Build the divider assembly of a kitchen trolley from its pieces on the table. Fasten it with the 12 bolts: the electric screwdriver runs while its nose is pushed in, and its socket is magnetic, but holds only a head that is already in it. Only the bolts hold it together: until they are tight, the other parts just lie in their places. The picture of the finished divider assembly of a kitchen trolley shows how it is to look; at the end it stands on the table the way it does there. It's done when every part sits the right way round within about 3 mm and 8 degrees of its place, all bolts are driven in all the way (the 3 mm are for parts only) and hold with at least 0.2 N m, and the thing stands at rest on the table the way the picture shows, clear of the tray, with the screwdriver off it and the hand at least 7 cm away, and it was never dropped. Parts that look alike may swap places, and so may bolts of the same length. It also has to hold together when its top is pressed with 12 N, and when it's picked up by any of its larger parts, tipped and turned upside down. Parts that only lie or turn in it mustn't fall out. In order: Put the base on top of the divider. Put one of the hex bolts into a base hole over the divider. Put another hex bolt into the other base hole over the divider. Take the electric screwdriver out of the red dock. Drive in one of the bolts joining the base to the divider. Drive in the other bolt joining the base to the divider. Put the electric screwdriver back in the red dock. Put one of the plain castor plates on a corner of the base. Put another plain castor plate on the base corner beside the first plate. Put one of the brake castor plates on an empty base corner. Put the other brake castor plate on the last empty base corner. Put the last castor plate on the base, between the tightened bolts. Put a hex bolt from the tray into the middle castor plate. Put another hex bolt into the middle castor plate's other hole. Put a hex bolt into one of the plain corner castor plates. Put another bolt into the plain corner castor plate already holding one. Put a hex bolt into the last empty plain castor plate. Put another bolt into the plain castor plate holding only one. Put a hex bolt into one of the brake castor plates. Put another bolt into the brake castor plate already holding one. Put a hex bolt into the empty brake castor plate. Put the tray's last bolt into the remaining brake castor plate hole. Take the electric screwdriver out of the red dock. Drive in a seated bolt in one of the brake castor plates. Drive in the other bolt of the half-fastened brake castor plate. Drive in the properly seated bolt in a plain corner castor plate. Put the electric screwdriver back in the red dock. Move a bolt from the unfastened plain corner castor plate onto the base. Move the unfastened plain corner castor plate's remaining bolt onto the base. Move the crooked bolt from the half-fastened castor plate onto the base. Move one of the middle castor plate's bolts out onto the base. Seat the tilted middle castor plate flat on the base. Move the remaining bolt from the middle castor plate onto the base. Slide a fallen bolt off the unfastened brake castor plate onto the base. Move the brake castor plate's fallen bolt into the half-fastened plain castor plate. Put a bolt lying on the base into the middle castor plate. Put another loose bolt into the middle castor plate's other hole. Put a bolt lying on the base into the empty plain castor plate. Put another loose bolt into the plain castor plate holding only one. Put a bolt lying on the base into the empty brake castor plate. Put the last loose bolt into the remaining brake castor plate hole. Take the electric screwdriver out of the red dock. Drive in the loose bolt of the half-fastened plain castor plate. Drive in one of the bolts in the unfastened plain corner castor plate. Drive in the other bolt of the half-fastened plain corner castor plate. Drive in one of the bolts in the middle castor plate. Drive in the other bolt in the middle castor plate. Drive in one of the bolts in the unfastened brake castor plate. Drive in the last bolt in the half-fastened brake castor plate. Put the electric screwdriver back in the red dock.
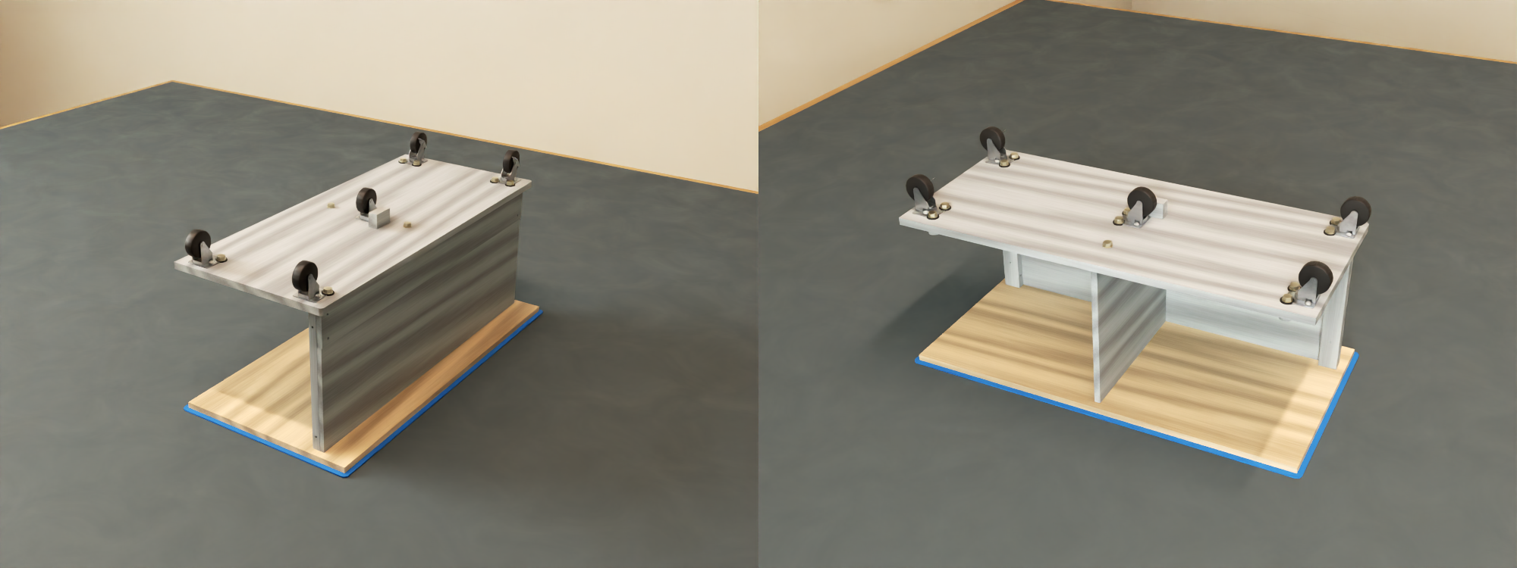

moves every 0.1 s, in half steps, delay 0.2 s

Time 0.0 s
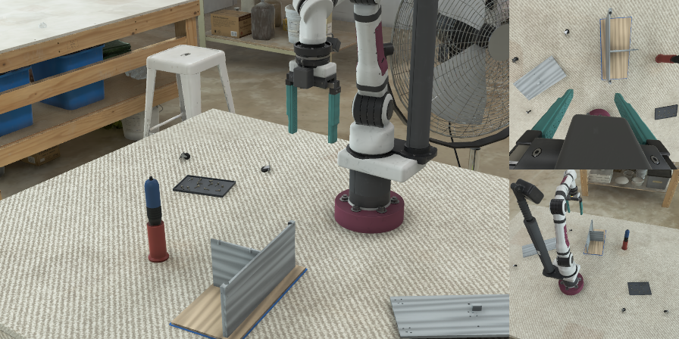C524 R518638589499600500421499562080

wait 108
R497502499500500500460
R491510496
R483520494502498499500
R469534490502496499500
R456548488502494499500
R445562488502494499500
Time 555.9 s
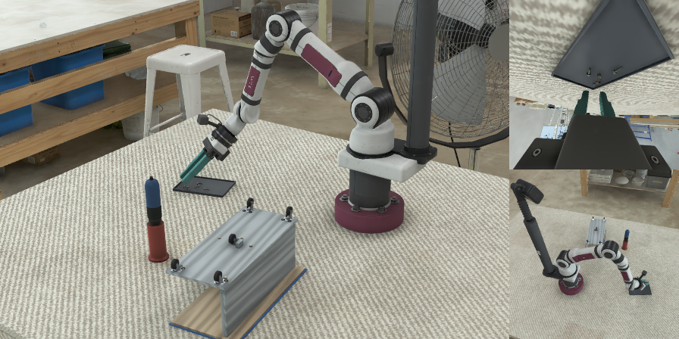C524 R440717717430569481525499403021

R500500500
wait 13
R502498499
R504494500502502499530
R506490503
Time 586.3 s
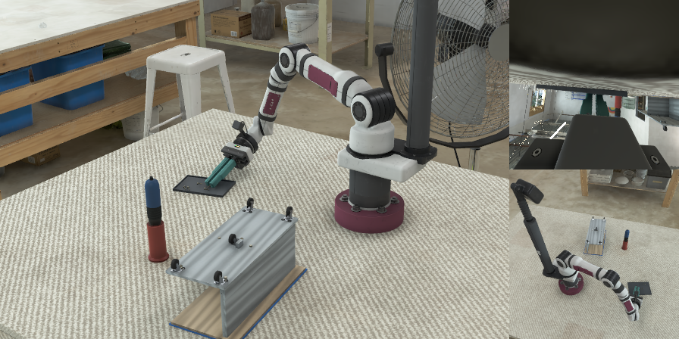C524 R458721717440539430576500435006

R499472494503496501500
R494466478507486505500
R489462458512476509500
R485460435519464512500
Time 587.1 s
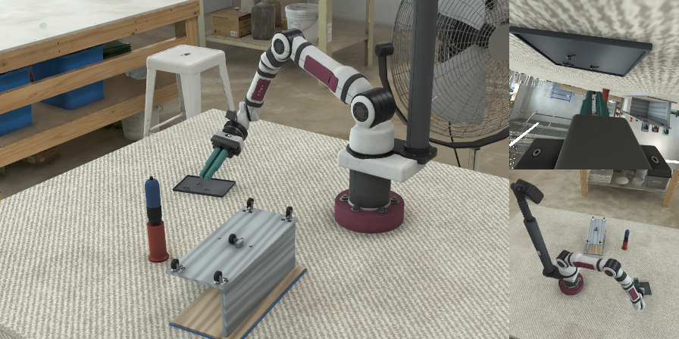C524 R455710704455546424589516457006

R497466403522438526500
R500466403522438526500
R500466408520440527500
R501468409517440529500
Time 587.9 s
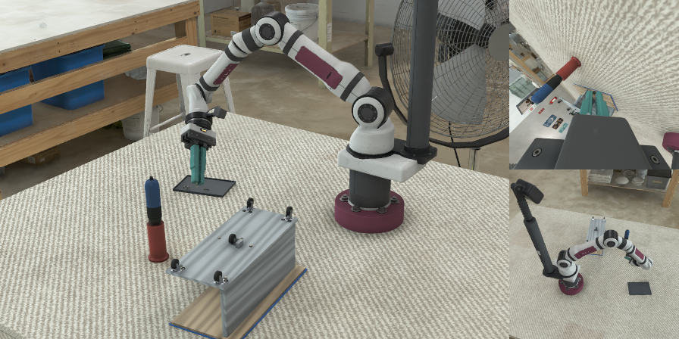C524 R455696664502564424573552545006

R506478414510438529500
R506480414508438530500
R504482415508438530500
R505484416506438531500
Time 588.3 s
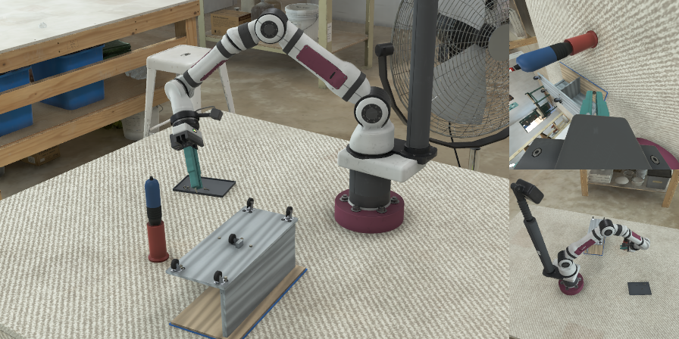C524 R456690646519574435533558575006

R507486415504440530500
R507486413503440529500
R509488412503438529500
R510490409503438529500
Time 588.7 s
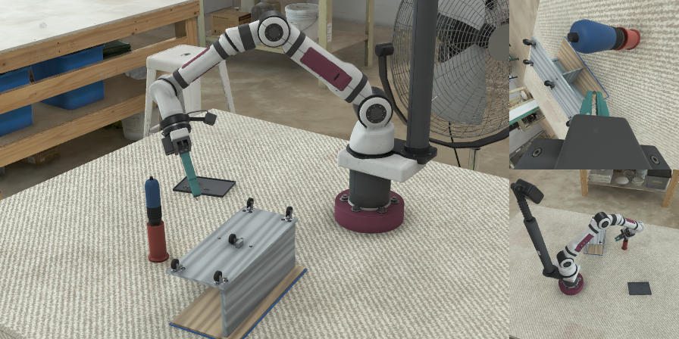C524 R457687628528582450483556581006

R510490404502438527500
R510492402500438528500
R510494402498438529500
R512494401498440529500
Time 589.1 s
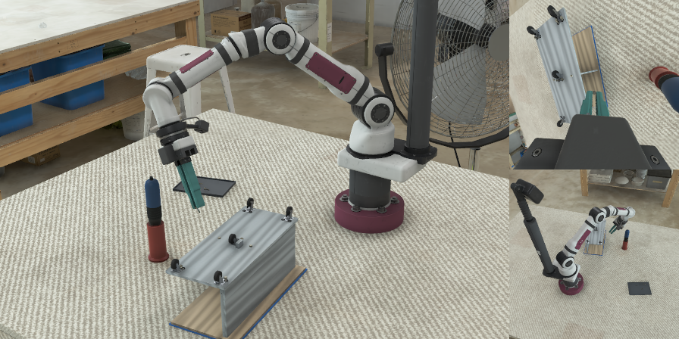C524 R460684608530589466438545564006

R514494400498440529500
R515496399498440529500
R517496398496440530500
R520498398495442528500
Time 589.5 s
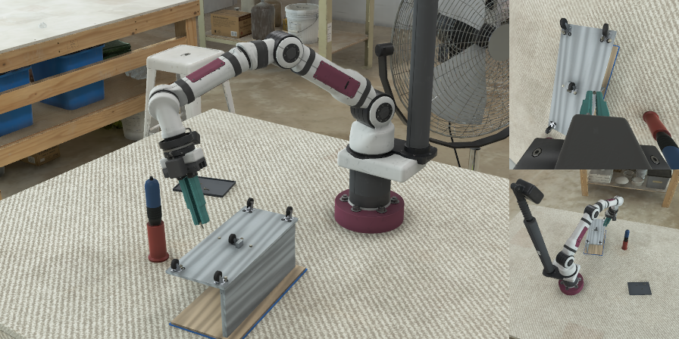C524 R463683587524595478408529528006

R524500401497446527500
R523506413496454525500
R519514429496462521500
R513522451496476514500
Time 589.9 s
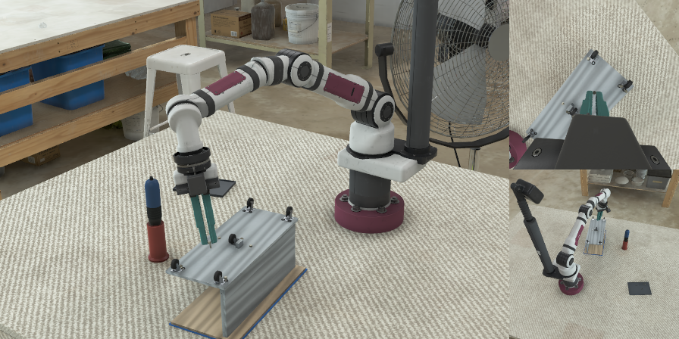C524 R468682566512598485402510485006

R506528471498488508500
R501524486
R499516494
R499510498
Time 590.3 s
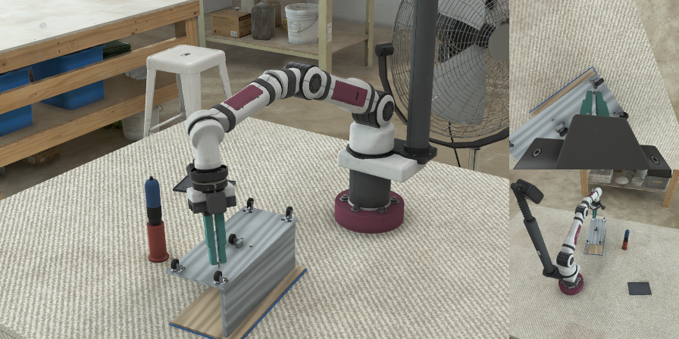C524 R472686554504599485406499466006

hold
hold
hold
hold
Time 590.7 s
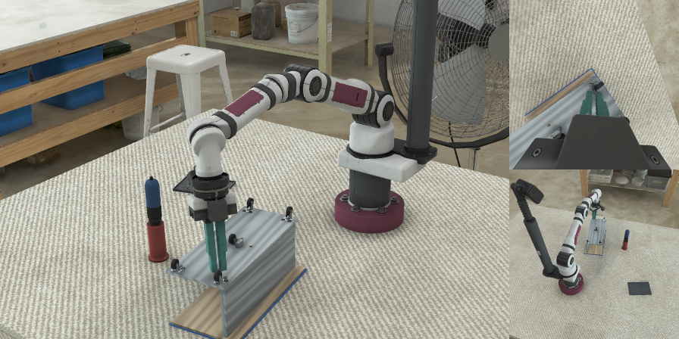C524 R472689554504599485406498466006

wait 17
R499502498500498500500
R499506498
R499506498
R499506498
R500506500
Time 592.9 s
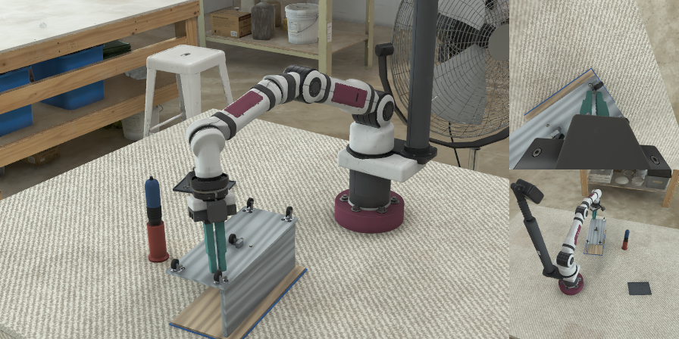C524 R472689553504599485406498465006

R500506500
R500504500
hold
hold
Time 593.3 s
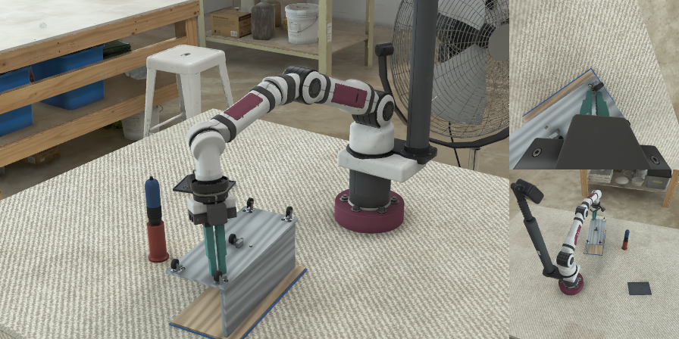C524 R472691553504599485406498465006

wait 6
R497502499
hold
R500502500
R500504500
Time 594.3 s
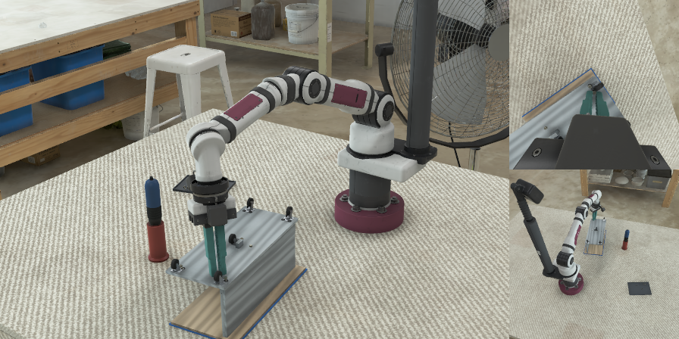C524 R472691553504599485406498465006

hold
R500504500
hold
R500504500
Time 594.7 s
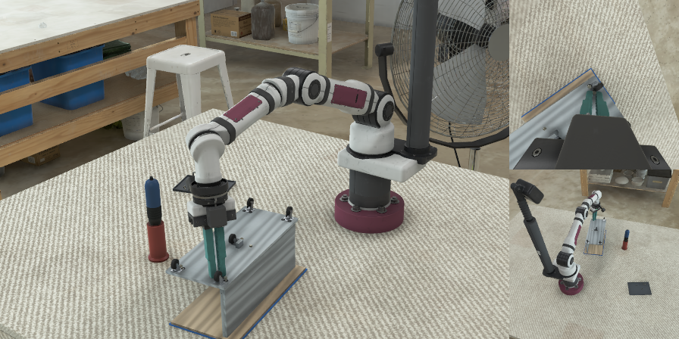C524 R471692553504599485406498465006

hold
hold
hold
hold
hold
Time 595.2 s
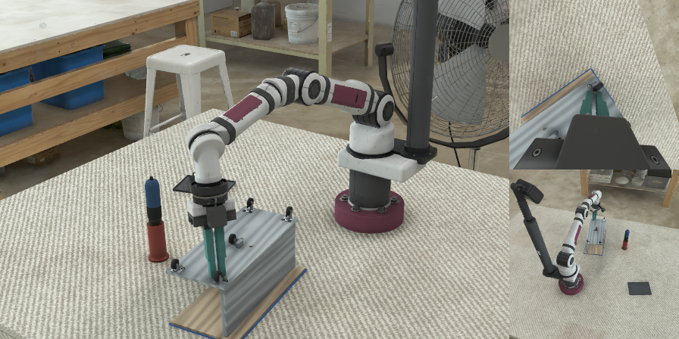C524 R471692553504599485406498465006

hold
hold
hold
hold
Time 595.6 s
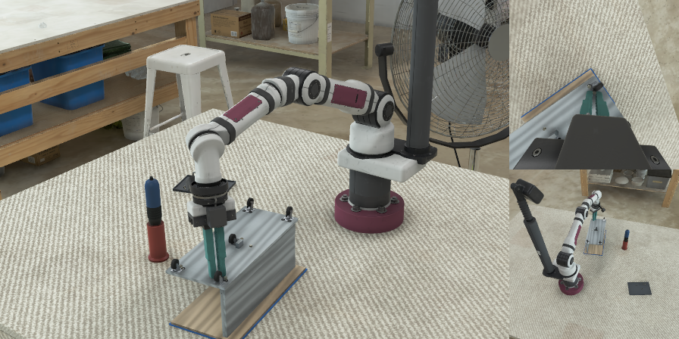C524 R471692553504599485406498465006

hold
R502502499500502500500
R503502501500506500500
R503502501500512500500
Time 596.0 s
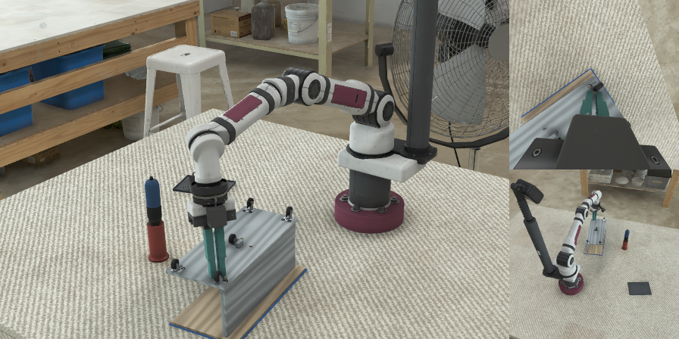C524 R471692553504599485406498465006

R503502501500516500500
R503502501500518500500
R503502501502518499500
R502502499502518499500
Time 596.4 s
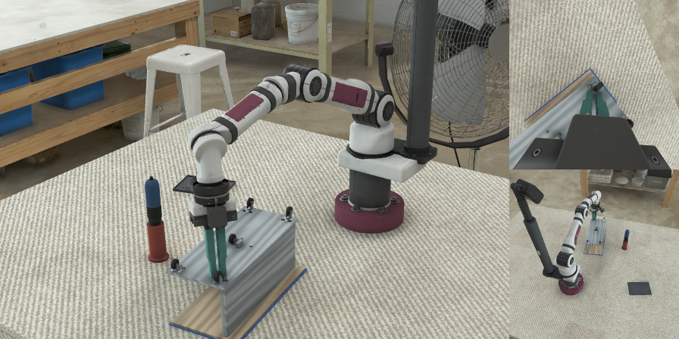C524 R472692553502599484404498472006

R502502499500518500500
R502502499499514498500
R502502499499508498500
hold
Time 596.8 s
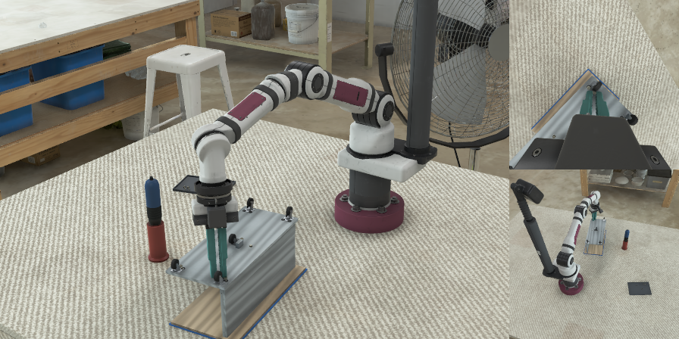C524 R472692553500599484401498486006

hold
hold
hold
hold
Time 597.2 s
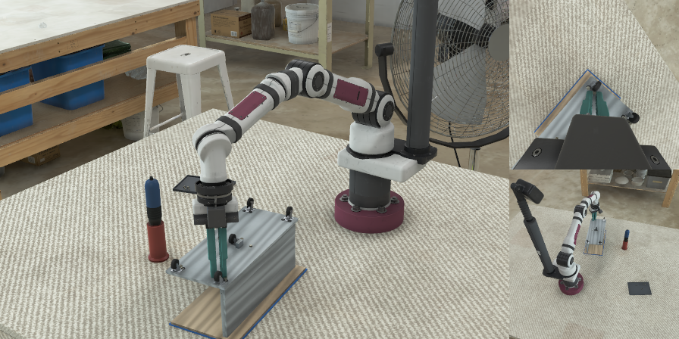C524 R472692553500599484401498489006

hold
hold
hold
hold
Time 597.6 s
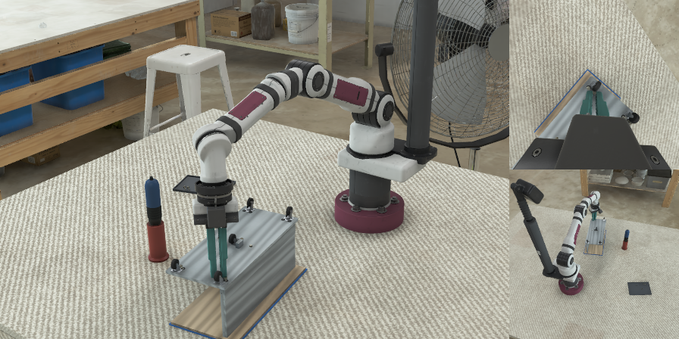C524 R472692553500599484401498489006

hold
hold
hold
hold
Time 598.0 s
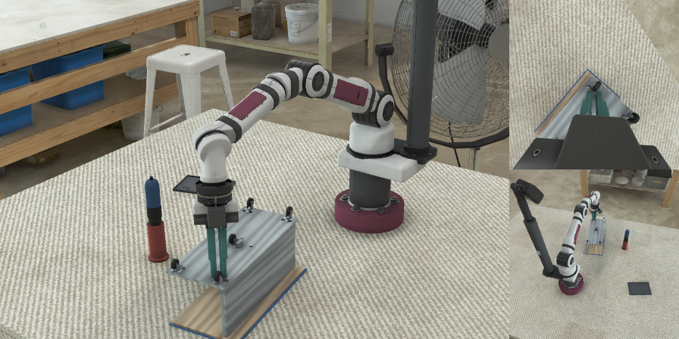C524 R472692553500599484401498489006

hold
hold
hold
hold
